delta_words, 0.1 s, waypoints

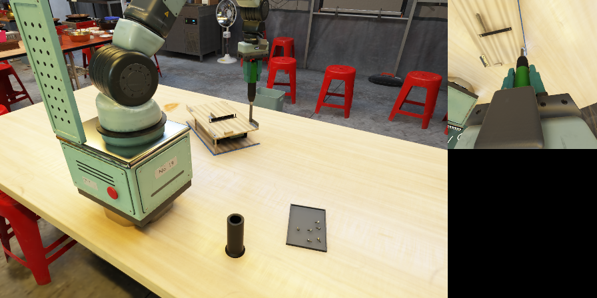R 97 332 1043, 0 100 0, 91 0 42, 30. Camera 579, 0 51 86, 100 1 0

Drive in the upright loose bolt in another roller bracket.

R right 0 tipaway 0 close 30
